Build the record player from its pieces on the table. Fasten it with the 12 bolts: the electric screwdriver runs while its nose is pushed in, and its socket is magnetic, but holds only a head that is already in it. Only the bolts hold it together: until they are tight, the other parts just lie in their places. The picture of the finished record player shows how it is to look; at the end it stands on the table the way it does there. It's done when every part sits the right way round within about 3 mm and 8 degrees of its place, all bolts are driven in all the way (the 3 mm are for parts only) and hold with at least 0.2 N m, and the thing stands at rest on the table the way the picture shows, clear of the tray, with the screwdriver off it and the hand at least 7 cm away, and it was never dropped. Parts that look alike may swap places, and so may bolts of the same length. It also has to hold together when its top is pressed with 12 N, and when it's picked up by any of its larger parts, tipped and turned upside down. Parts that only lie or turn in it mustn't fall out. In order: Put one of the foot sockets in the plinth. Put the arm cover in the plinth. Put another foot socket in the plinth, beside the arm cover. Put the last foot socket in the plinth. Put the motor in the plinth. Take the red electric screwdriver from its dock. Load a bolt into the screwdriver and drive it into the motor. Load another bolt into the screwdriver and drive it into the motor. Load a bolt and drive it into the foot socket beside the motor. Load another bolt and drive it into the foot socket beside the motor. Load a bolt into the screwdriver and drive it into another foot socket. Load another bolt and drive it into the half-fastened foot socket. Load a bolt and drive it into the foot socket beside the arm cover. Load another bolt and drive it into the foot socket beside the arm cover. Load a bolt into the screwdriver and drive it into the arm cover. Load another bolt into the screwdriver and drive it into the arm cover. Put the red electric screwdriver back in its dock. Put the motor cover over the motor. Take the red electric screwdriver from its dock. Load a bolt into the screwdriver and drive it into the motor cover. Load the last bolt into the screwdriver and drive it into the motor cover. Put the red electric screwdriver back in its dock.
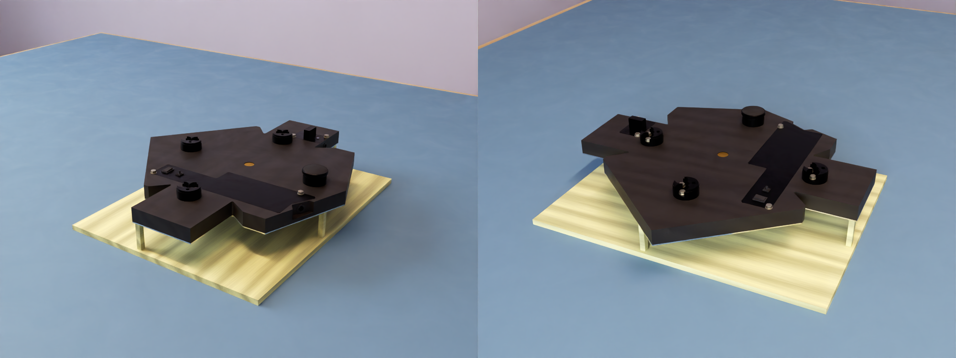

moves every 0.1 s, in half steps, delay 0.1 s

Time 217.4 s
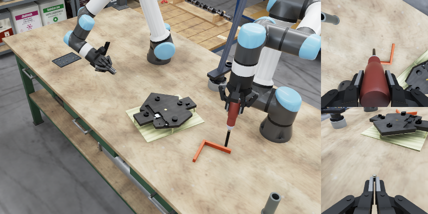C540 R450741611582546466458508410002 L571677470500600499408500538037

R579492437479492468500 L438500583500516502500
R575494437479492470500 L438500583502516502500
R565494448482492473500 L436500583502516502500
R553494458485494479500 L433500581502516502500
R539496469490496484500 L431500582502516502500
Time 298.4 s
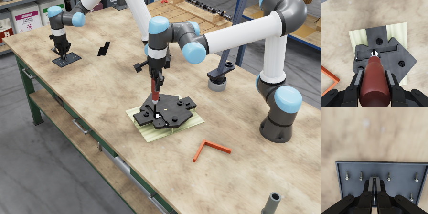C540 R365759672503600498565500576003 L504705535499600501465499594037

hold
hold
hold
hold
hold
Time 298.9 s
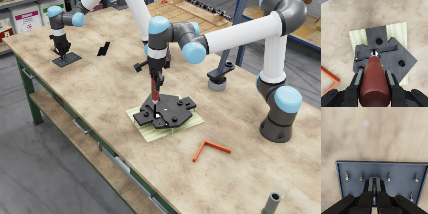C540 R365759672503600498565500576003 L504705535499600501466499594037

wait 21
R500502500500500500490
hold
hold
hold
hold
hold
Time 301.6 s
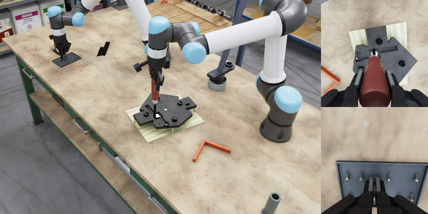C540 R365759672503600498565500576002 L504705535499600501466499594037

hold
hold
hold
L500506500
hold
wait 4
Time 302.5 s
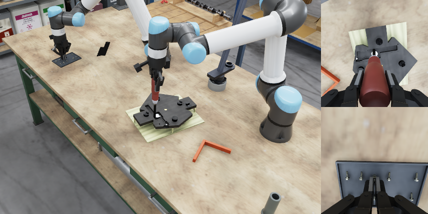C540 R365759672503600498565500576002 L504705535499600501466499594037

hold
L500506500
hold
L500508500
hold
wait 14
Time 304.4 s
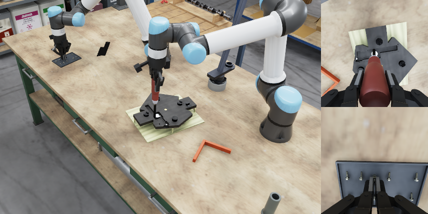C540 R365759672503600498565500576002 L504705535499600501466499594037

hold
hold
hold
hold
hold
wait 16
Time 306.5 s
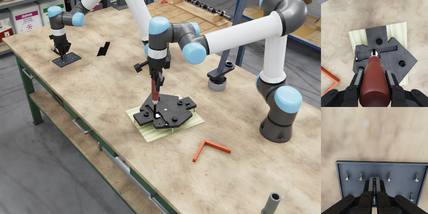C540 R365759672503600498565500576002 L504705535499600501466499594037

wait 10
R500496500 L500502500
R502488500 L500494498
R504476499502502500500 L498480498
R511468494505506497500 L498466500
R521462485509512494500 L497444507
R536464476516518490500 L495438515
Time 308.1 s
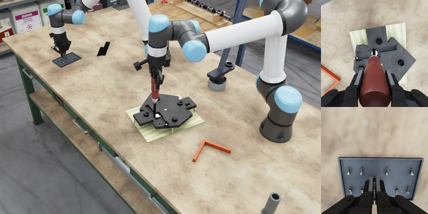C540 R366754672503600499567498574002 L504702535499600501466498594037

R550470467524526487500 L487440527
R562476456529534484500 L478446541
R575482448535540480500 L469458558
R583490440538544478500 L464468571
R585494439540546475500 L461480578
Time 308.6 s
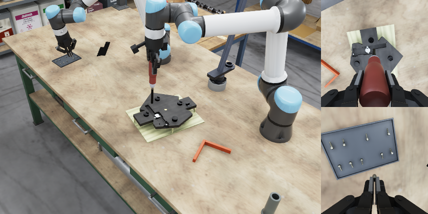C540 R381747662517597518582476551002 L499687544499600501466499594037

R585496439540548475500 L456484585
R584494442540546475500 L455488587
R585490439540546475500 L456486591
R587490437540548475500 L455486589
R585492437538548476500 L458490584
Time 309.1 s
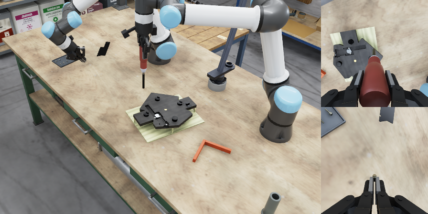C540 R401745647544582536587451506002 L489683565499600501466499594037

R586492441537548474500 L461494578
R586492443538548476500 L463498569
R585490439540548475500 L469504558
R581490438538548476500 L476508542
R583492436538550476500 L485510528
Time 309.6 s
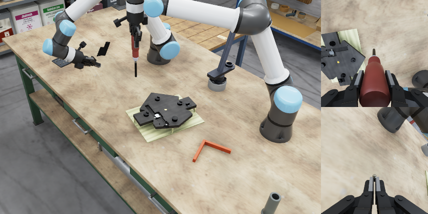C540 R427742629577554534563443448002 L478682587499600501466499594037

R581492436538548476500 L493510514
R583492436538548476500 L495508505
R586492435538550478500 L498508500
R585492435538550478500
R582492434538550478500
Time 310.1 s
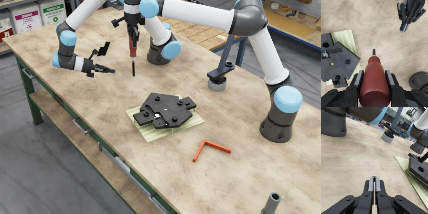C540 R449740612595528511522460411002 L476685591499600501466498594037

R579494437536548478500
R570494442533544481500
R559496451529536484500
R546498464522528489500
R532498475515522493500
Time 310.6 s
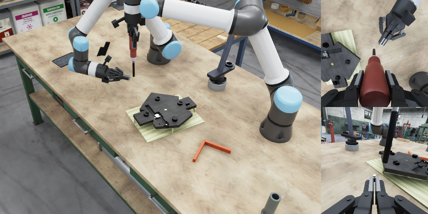C540 R469738596597511479480491402002 L476685591499600501466498594037

R517498484509514496500
R509500492
R504500497502502500500
hold
hold
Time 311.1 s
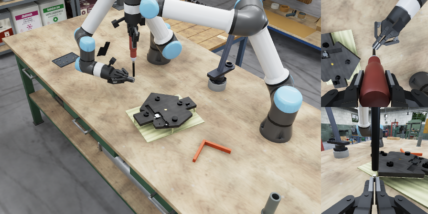C540 R474738592595509470470500405002 L476685591499600501466498594037

hold
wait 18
L500502500
L500506502
L500506502
L500504500
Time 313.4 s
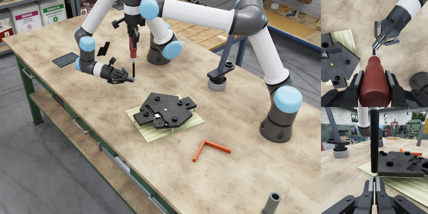C540 R474738592595510470469500405002 L476686591499600501466498594037

L500504500
L498504500
L498504500
L500504500
L500506500
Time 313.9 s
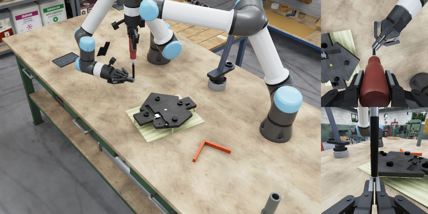C540 R474738592595510470469500405002 L476688591499600501466498594037

L500510500
L500512500
L500512500
hold
hold
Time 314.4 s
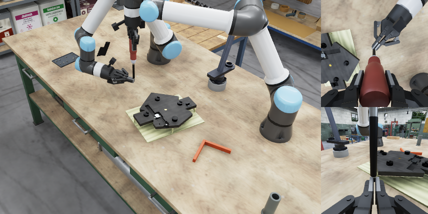C540 R474739592595510470469500405002 L476689591499600502466498594037

L498504500
L500498500
L500498500
R500498500
hold
hold
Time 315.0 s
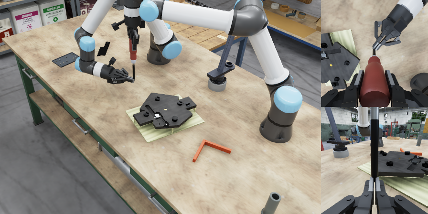C540 R474738592595510470469500405002 L476689591499600501466499594036

hold
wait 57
R500500500500500498514
R500500500500500498509
R502500500500500500500
hold
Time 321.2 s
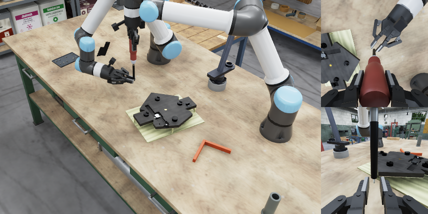C540 R474738592595509470469500405014 L476689591499600501466499594036

R500500502
R495500503 L502494498
R490500502 L503490493
R481500508502500502500 L506490480
R470500514503502504500 L511492467
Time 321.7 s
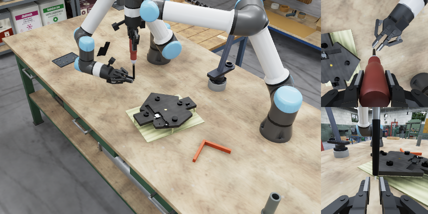C540 R472738593595510470469500405015 L476688590499600501466498594036

R458498525506502509500 L518494447
R448500535509504512500 L523496432
R436500546510506518500 L527498415
R430502556513506524500 L532504408
R424502559516506527500 L535508403
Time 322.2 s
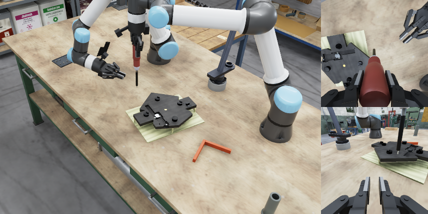C540 R459738602592523467465503406015 L482688572499600502466498594036

R421504562518508529495 L534508399
R422506565518508529500 L532508401
R424508567518508529500 L532508408
R422508567519508531500 L527514423
R420506568521508530500 L520520439
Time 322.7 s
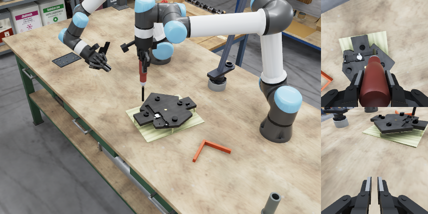C540 R440740618581547465457508410010 L490691549498600502466498594036

R418504568521508530500 L514522458
R422506565519508531500 L507520476
R420506566519508531500 L504516491
R419506564518508529503 L500512498
R417506564519508531503 L500508500
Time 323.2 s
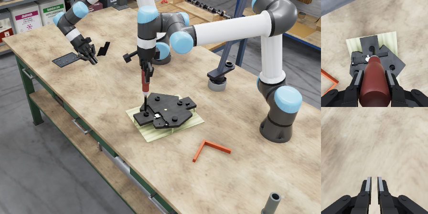C540 R416741638560575470446510416010 L493697538499600501466498594036

R419508564519508531495 L500502500
R421508563520508528500
R420506566521508530500
R422506565519508531500
R418504568519508531500
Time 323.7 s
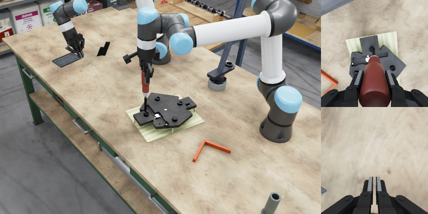C540 R395743656535592481437508423005 L493698538499600501466498594036

R418506568519508531500
R418504568519508531500
R425508563518508529500
R430510556517508525500
R442516545515506521500
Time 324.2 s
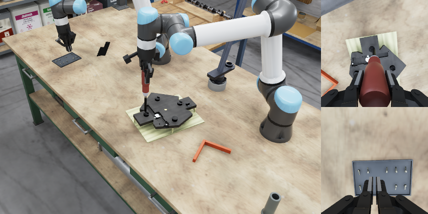C540 R374744674510599495430503429005 L493698538499600501466498594036

R454520534510504518495
R470524521507504513500
R482524512506502507500
R493520506
R498512500
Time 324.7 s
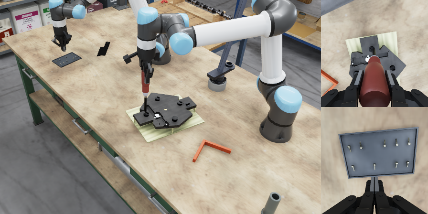C540 R364750681499600502427501432000 L493698538499600501466498594036

R500506500500500502500
hold
hold
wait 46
R500502500
R500504498
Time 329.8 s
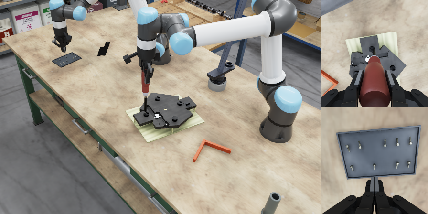C540 R364751681498600502427500432000 L493698538499600501466498594036

R502508498500498500500
R504516497 L500500498
R504524497500496500500
R504522497 L500500498
R502518498 L500500500
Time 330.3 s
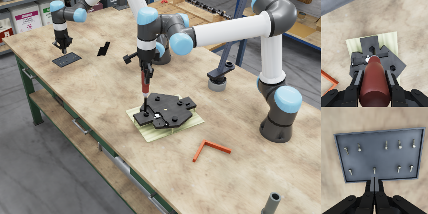C540 R365754680499600502428500430000 L493698538499600501466498594036

R500514498 L500502500
R500510500 L500504500
R504504497
R507500494 L502502500
R509498492
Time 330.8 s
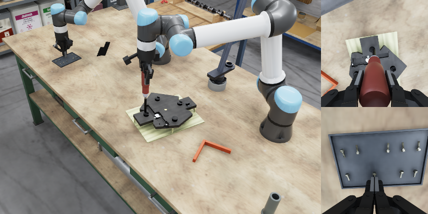C540 R365758680498600502429500430000 L493699538499600501466498594036

R511500492
R509496492
R507490494500500500497
R502482500500500500507
R496478503500500500509
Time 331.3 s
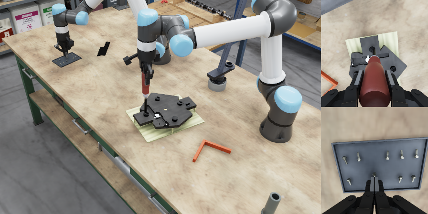C540 R367757678498600502429500430000 L493699538499600501466498594036

R493480506
R493486506
R495492503
hold
hold
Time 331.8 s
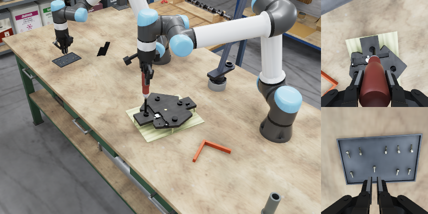C540 R366752679498600502429500430008 L493699538499600501466498594036

hold
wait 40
R502504500
R502510500500502500500 L500500500
R502516500 L500502500
R502518498 L500502500
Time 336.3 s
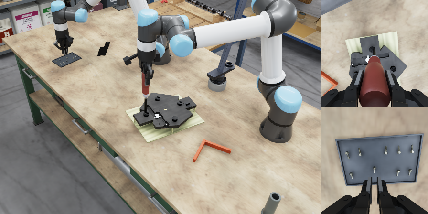C540 R366753679498600502428500430008 L493699538499600501466498594036

R502520498
R502516498500502502500 L500500500
R500512500
R500508500
R500506500
